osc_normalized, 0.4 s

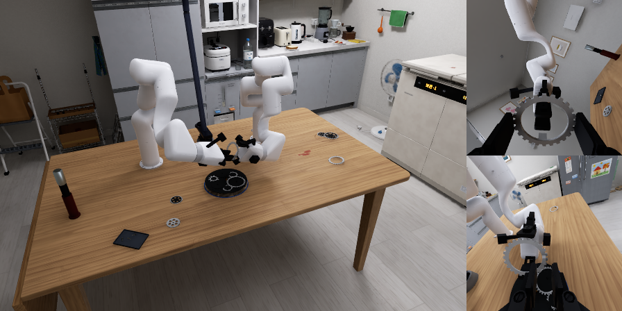R 498 -48 224, -23 88 -42, 95 10 -31, 21. L 448 9 205, 24 -88 42, -29 -48 -83, 82. Camera 1560 -420 902, -80 30 -52, 37 93 -3

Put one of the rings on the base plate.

[-0.027, 0.115, -0.062, 0.028, 0.008, -0.004, 0.52, 0.000, 0.000, 0.000, 0.000, 0.000, 0.000, -0.68]
